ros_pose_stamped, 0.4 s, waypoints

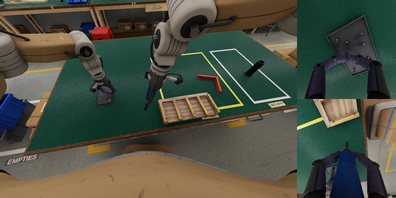R 340 -5 163, -2 19 -98, -98 17 6, 24, tips 0 -20 146, 0 21 147. L 464 249 15, 0 0 -100, 24 97 0, 0, tips 0 7 129, 0 -6 130. Base. Head 0 57. Camera 100 1 518, 54 0 -84, 0 -100 0
right_pose: {position: {x: 0.3403, y: -0.0053, z: 0.1631}, orientation: {x: -0.640, y: 0.762, z: 0.082, w: 0.053}}
right_gripper: {position: 0.0245}
right_thumb: {thumb_x: 0.0000, thumb_y: -0.0197, thumb_z: 0.1459}
right_index: {index_x: 0.0000, index_y: 0.0214, index_z: 0.1465}
left_pose: {position: {x: 0.4641, y: 0.2490, z: 0.0153}, orientation: {x: -0.123, y: -0.992, z: 0.000, w: 0.002}}
left_gripper: {position: 0.0000}
left_thumb: {thumb_x: 0.0000, thumb_y: 0.0074, thumb_z: 0.1292}
left_index: {index_x: 0.0000, index_y: -0.0064, index_z: 0.1297}
base: {forward: 0.0000, left: 0.0000, turn_left: 0.000}
head: {pan: 0.001, tilt: 0.996}

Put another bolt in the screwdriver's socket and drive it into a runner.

right_pose: {position: {x: 0.3413, y: -0.0055, z: 0.1655}, orientation: {x: -0.641, y: 0.762, z: 0.079, w: 0.049}}
right_gripper: {position: 0.0104}
right_thumb: {thumb_x: 0.0000, thumb_y: 0.0072, thumb_z: 0.1319}
right_index: {index_x: 0.0000, index_y: -0.0180, index_z: 0.1248}
left_pose: {position: {x: 0.4500, y: 0.2383, z: 0.0159}, orientation: {x: -0.036, y: -0.999, z: 0.001, w: 0.003}}
left_thumb: {thumb_x: 0.0000, thumb_y: 0.0049, thumb_z: 0.1280}
left_index: {index_x: 0.0000, index_y: -0.0013, index_z: 0.1265}
